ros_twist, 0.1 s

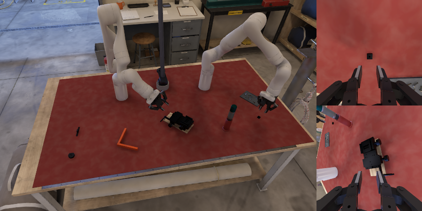R 404 -74 202, 0 62 -79, 42 -71 -56, 31. L 443 601 91, 0 0 -100, -87 -50 0, 31. Camera 1264 -256 1093, -69 12 -71, 17 98 0

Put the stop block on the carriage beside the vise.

right_twist: {linear: {x: 0.062, y: -0.089, z: 0.095}, angular: {x: 0.79, y: 0.26, z: -0.26}}
right_gripper: {position: 0.031}
left_twist: {linear: {x: 0.000, y: 0.000, z: 0.000}, angular: {x: 0.00, y: 0.00, z: 0.00}}
left_gripper: {position: 0.031}
